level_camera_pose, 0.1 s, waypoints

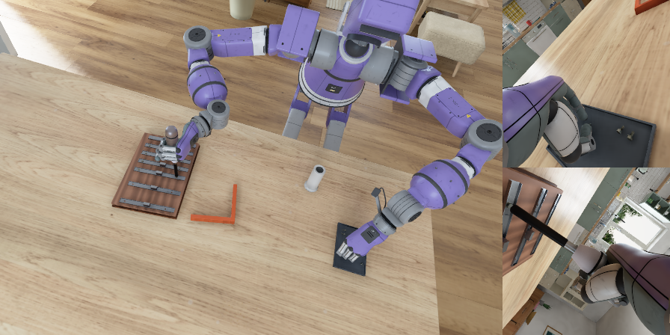R -186 737 567, -99 6 -13, 13 5 -99, 0, tips 35 64 102, 20 37 68, 5 36 68, -10 33 62. L 405 895 365, -4 100 -3, 82 5 58, 1, tips 17 -35 106, 18 -59 108, 7 -44 74, -10 -41 66. Base. Camera 902, 11 81 58, 99 -13 0
R453684392401506487513505401000t500500500i500500500m500500500r500500500 L601724341496600497582505558001t500500500i500500500m500500500r500500500 B500500500

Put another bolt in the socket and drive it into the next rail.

R454684392401506488512504401000t499500500i501509489m500507491r500509492 L601724342496600497582505558001t500499500i500501500
